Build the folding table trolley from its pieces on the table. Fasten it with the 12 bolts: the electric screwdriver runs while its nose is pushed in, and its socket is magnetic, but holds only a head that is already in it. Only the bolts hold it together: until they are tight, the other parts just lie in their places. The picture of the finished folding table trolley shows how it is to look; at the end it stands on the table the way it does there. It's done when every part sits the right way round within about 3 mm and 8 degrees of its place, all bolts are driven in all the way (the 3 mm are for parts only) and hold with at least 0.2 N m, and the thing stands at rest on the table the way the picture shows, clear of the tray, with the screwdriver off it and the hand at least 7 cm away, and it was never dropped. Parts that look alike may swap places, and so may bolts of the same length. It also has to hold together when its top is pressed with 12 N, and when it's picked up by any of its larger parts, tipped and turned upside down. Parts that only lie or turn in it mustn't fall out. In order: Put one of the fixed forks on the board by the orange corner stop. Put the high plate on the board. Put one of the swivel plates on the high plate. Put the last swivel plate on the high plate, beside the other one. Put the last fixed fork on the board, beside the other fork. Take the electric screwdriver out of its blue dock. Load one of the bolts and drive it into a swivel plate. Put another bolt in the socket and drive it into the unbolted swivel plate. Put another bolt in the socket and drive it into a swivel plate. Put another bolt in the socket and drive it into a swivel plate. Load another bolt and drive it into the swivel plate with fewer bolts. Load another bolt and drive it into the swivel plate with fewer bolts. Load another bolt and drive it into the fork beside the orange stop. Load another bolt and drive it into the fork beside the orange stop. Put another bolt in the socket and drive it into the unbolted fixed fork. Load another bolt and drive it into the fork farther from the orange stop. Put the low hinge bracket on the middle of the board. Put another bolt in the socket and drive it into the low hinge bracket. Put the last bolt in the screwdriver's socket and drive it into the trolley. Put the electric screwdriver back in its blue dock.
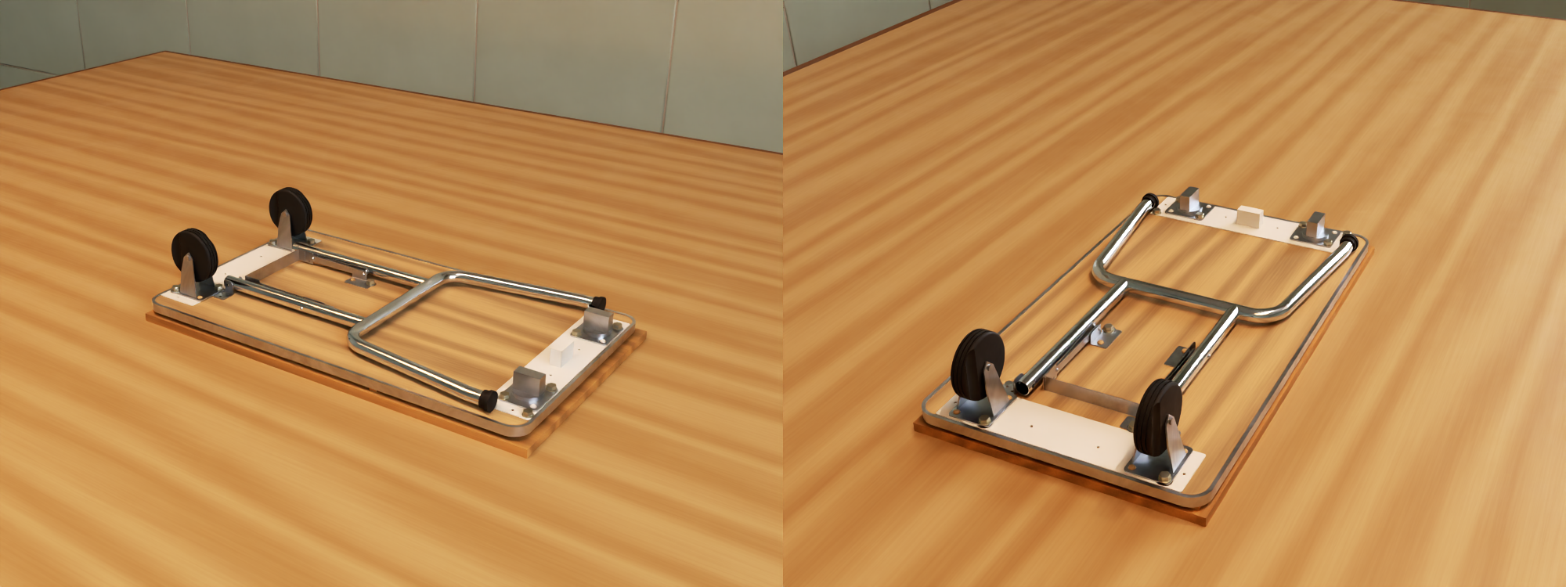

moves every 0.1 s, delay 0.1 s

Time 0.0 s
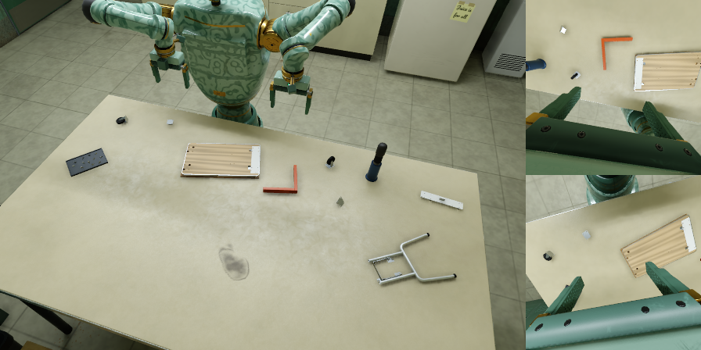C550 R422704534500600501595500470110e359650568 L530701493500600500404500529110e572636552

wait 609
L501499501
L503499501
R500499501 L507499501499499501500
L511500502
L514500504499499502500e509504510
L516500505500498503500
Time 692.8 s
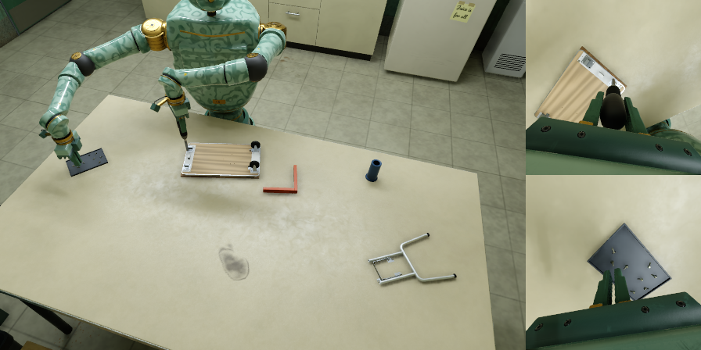C550 R324769491500600500500500600007e329701563 L428740513501600499454501589034e500676519

hold
hold
hold
hold
hold
hold
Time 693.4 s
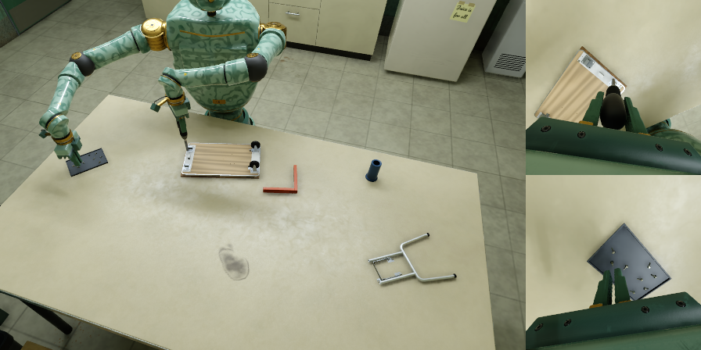C550 R324769491500600500500500600007e329701563 L428740513501600499454501589034e500676519

hold
hold
hold
hold
hold
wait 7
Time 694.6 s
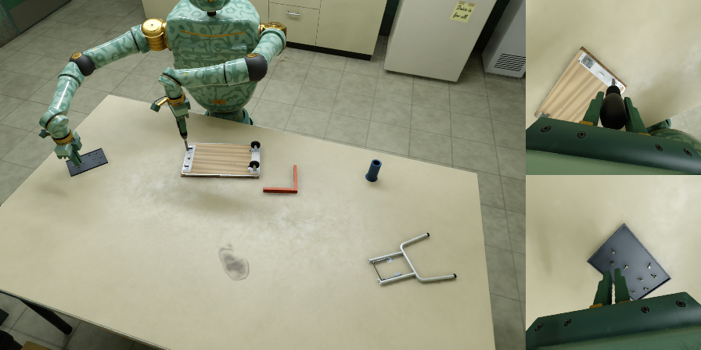C550 R324769491500600500500500600007e329701563 L428740513501600499454501589034e500676519

hold
hold
hold
hold
hold
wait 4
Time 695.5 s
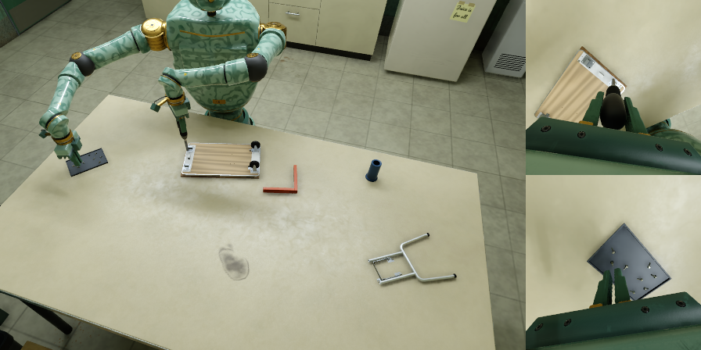C550 R324769491500600500500500600007e329701563 L428740513501600499454501589034e500676519

hold
hold
hold
hold
hold
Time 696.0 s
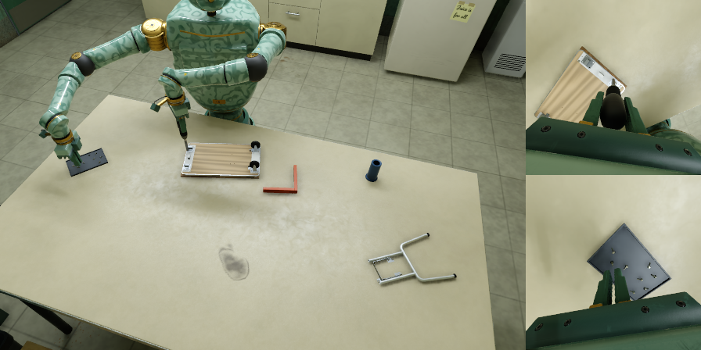C550 R324769491500600500500500600007e329701563 L428740513501600499454501589034e500676519

hold
hold
hold
hold
hold
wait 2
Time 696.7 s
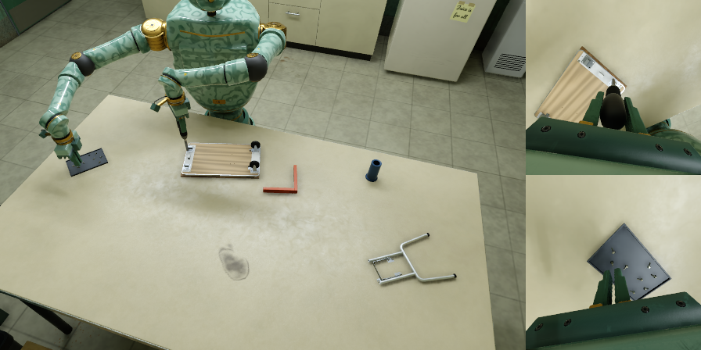C550 R324769491500600500500500600007e329701563 L428740513501600499454501589034e500676519

hold
hold
hold
hold
hold
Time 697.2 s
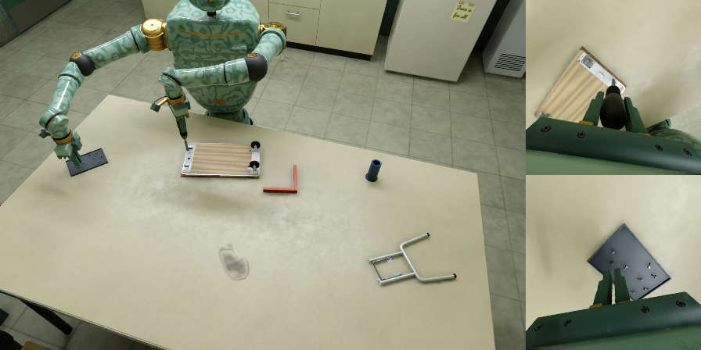C550 R324769491500600500500500600007e329701563 L428740513501600499454501589034e500676519

hold
hold
hold
R500501500
R501503500
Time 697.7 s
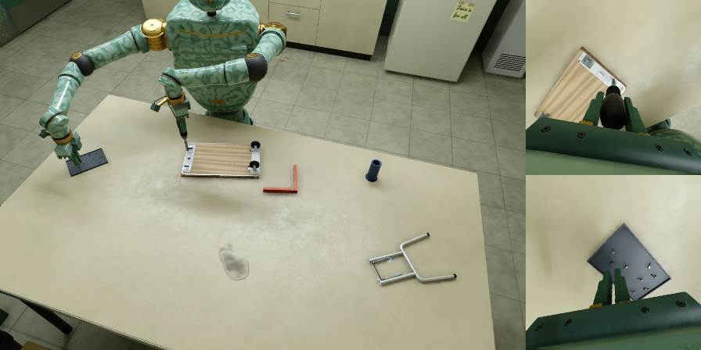C550 R324769491500600500500500600007e329701563 L428740513501600499454501589034e500676519

R501505500500501500500
R501507501500502500500
R500509501
R500508501500501500500
R500506500
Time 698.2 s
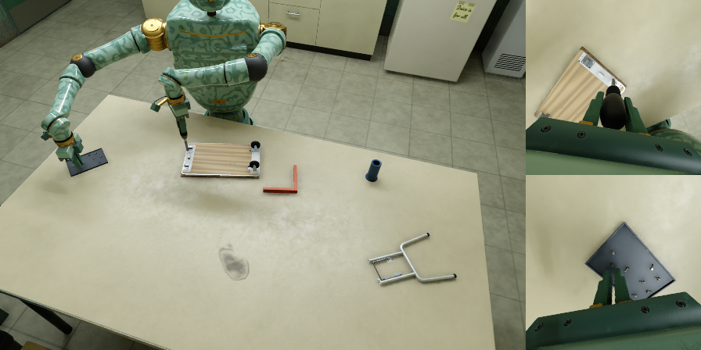C550 R324773491500600500502500600007e329703562 L428740513501600499454501589034e500676519

R500505500
R500504501
R500502501
hold
R501500501500500500497
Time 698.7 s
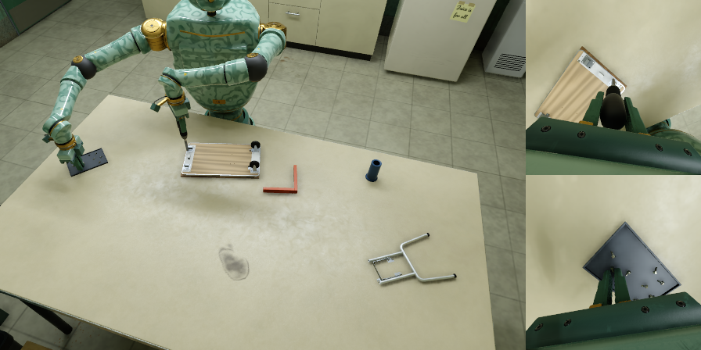C550 R324776491500600500503500600007e330704562 L428740513501600499454501589034e500676519

hold
hold
hold
hold
hold
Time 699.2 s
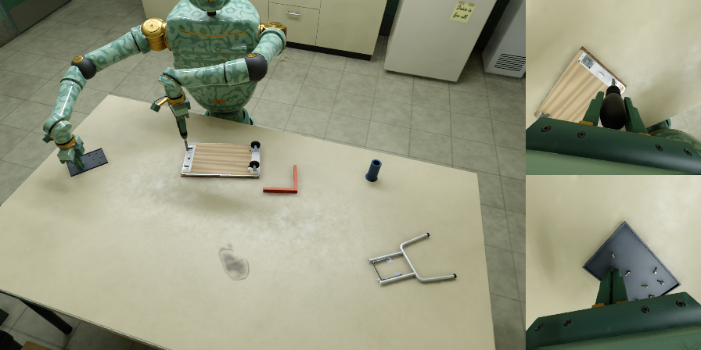C550 R324776491500600500503500600002e330704562 L428740513501600499454501589034e500676519

hold
hold
hold
hold
hold
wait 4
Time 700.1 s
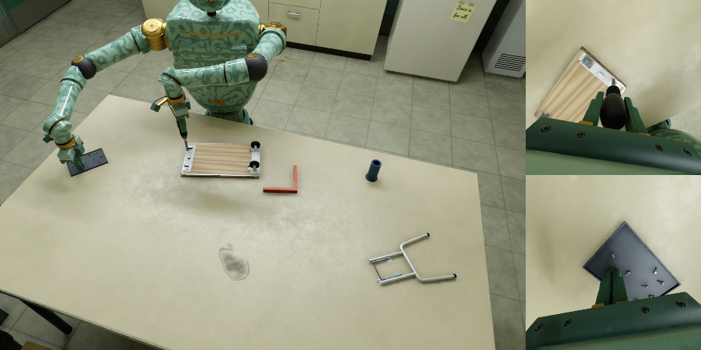C550 R324776491500600500503500600002e330704562 L428740513501600499454501589034e500676519

hold
hold
hold
hold
hold
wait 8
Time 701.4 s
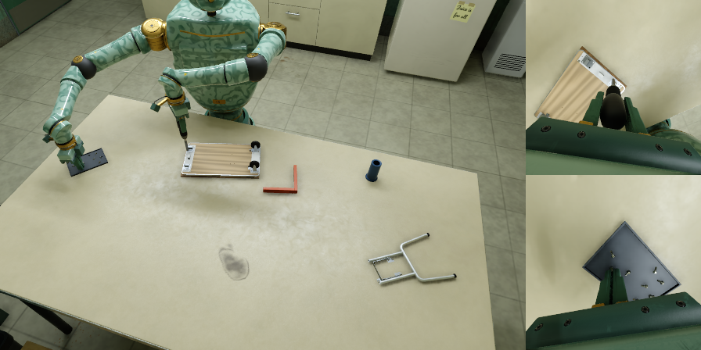C550 R324776491500600500503500600002e330704562 L428740513501600499454501589034e500676519

hold
hold
hold
hold
hold
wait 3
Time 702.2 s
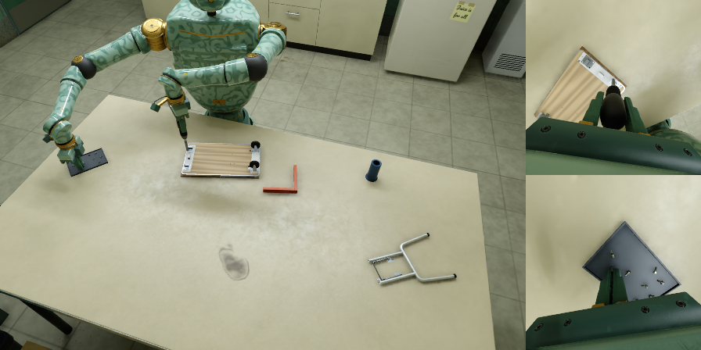C550 R324776491500600500503500600002e330704562 L428740513501600499454501589034e500676519

hold
hold
hold
hold
hold
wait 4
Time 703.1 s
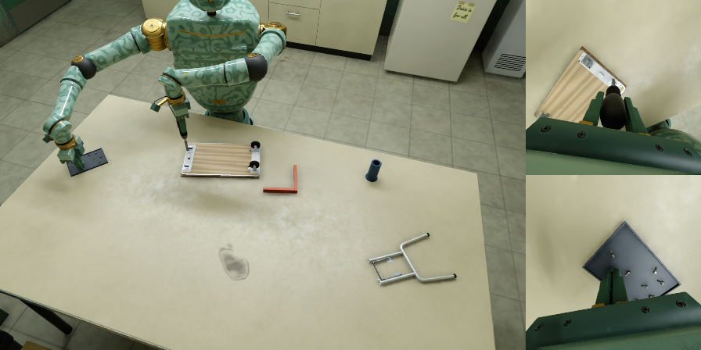C550 R324776491500600500503500600002e330704562 L428740513501600499454501589034e500676519

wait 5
R500499501
R499496501 L500499500
R500492500 L500500500
R502488500500498500500 L500501500
R505486500500495499500 L500501500
R509486500500492498500 L500502500
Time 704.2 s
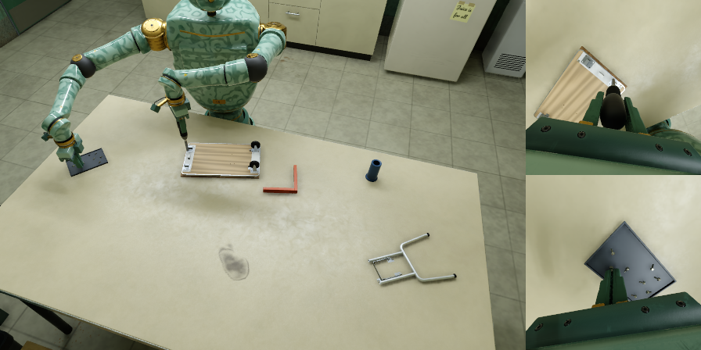C550 R324772491500600500500500600002e329703562 L428741513501600500454501589034e500676519

R513488499500488496500 L500503501
R517491498500485495500 L500504500
R521494498500484495500 L500504500
R523495498500483495500 L500505500
R523494498499483495500
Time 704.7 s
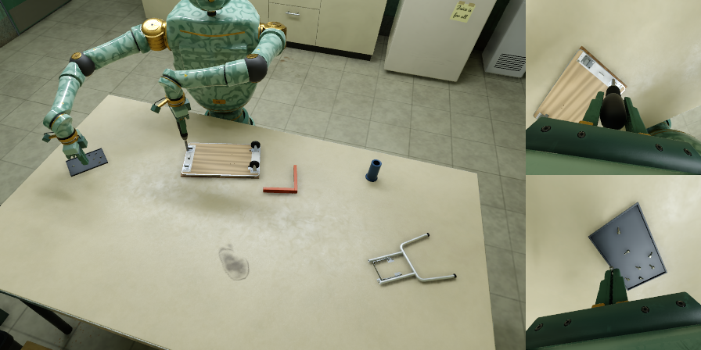C550 R333767490508600501476500597002e329701562 L428742513501600500454501589034e500677519

R523494499499483495500 L499504500
R521495499499483495500 L499504501
R521496499498483494500 L499505501
R520496499498483494500
R520495498498483495500 L499506501
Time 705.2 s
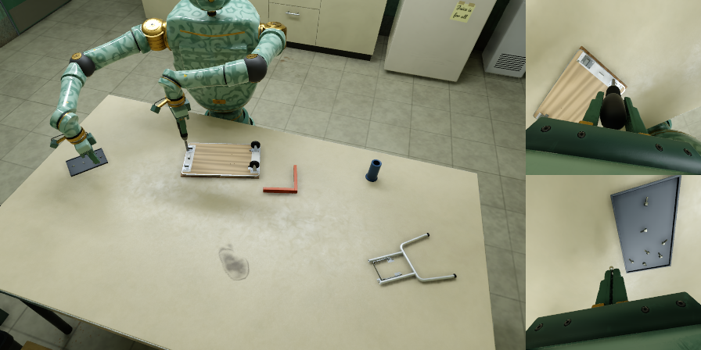C550 R345764490517599503446507584002e330701560 L428742513502600499454501589034e499677519

R520495498498483495500
R519496499498483494500
R519497498497483494500
R519497497496484494500 L500506501
R520496498496484494500
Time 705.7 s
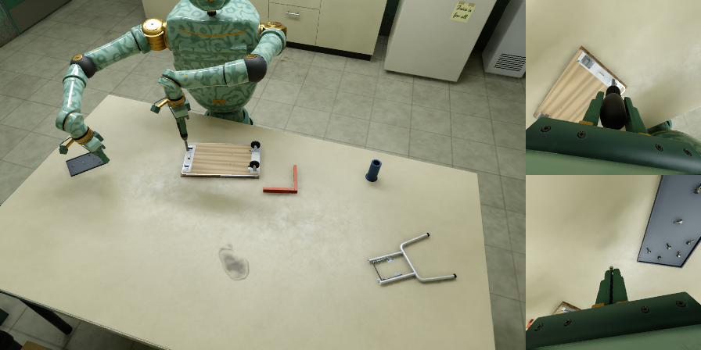C550 R355762489525597505423517562002e331701558 L428742513502600499454502589034e499677519

R520496498496484494500
R521497498496484494500
R521497498496484494500
R521497499495484494500
R521497499495484494500
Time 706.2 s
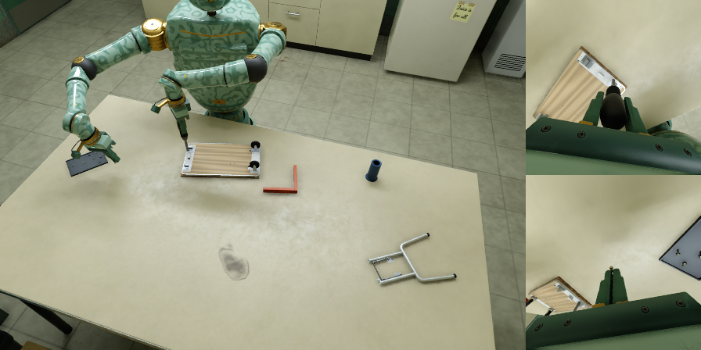C550 R366761488534594506411530535002e333702555 L428742513501600499454502589034e499677519

R522497499495484494500
R522498499494484493500
R521498499494485493500
R521498499494485494500
R521497498493485494500 L499504500
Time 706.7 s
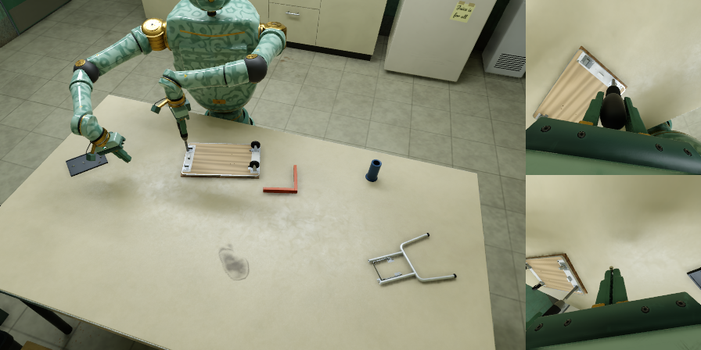C550 R378759488543590508410543503002e335703553 L428742513501600499454502589034e499677519

R520497498493485493500
R520498499493485493500
R521499498493485494500
R521499498493485494500
R522499499492485493500
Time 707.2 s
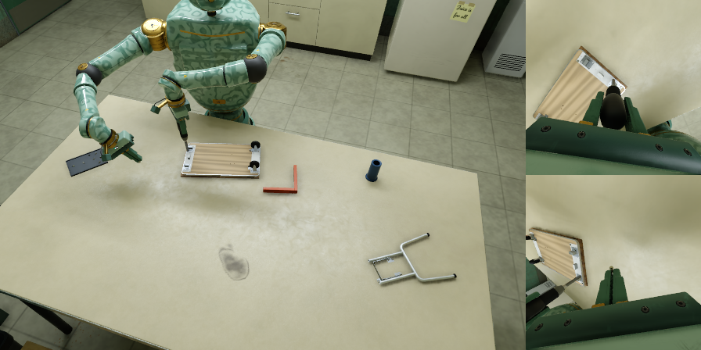C550 R389758487551586510419551472002e338705549 L428743513502600499454501589034e499677519

R521499499491486493500 L500504500
R521499499491486493500
R521500499492486493500
R521501499492486493500
R521500499491487493500
